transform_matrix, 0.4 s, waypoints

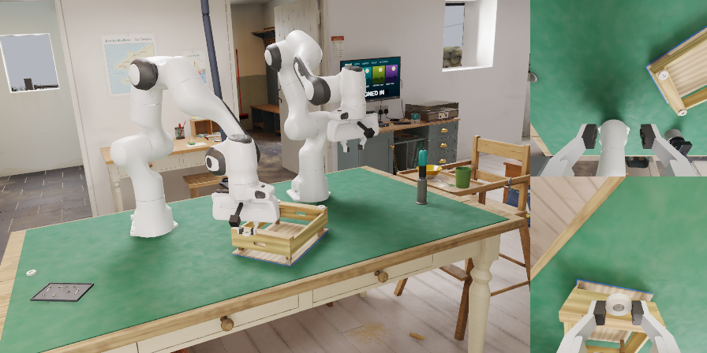R 586 -161 143, 0 0 -100, -64 -77 0, 27. L 429 330 301, 0 0 -100, 0 -100 0, 48. Camera 1746 -580 650, -89 37 -27, 40 91 -6
right matrix: 0.765 -0.644 0.000 0.586 -0.644 -0.765 -0.005 -0.161 0.003 0.004 -1.000 0.143; gripper: 0.027
left matrix: 1.000 -0.004 -0.002 0.429 -0.004 -1.000 0.002 0.330 -0.002 -0.002 -1.000 0.301; gripper: 0.048

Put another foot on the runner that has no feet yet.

right matrix: 0.767 -0.641 0.001 0.579 -0.641 -0.767 -0.001 -0.039 0.001 0.000 -1.000 0.159; gripper: 0.000
left matrix: 1.000 -0.003 -0.002 0.429 -0.003 -1.000 0.001 0.331 -0.002 -0.001 -1.000 0.301
